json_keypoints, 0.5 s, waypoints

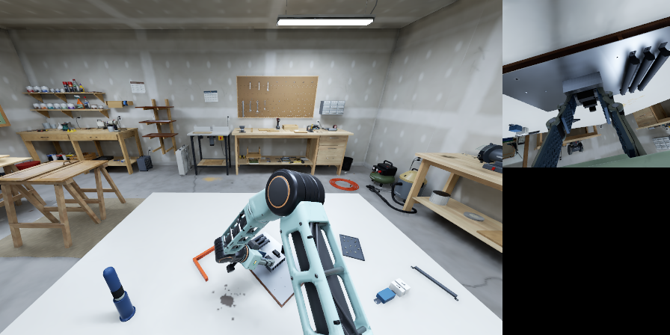R 555 67 65, 45 -56 -69, 78 63 0, 43. Base. Camera 13 135 719, 93 0 -37, 0 -100 0
{"arm": {"points": [500.4, 134.2, 148.6, 530.4, 47.5, 65.1, 579.5, 87.3, 65.3]}, "base": [0.0, 0.0, 0.000]}

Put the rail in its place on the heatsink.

{"arm": {"points": [500.0, 132.6, 167.2, 529.7, 46.1, 83.3, 579.0, 85.7, 83.7]}, "base": [0.0, 0.2, 0.000]}
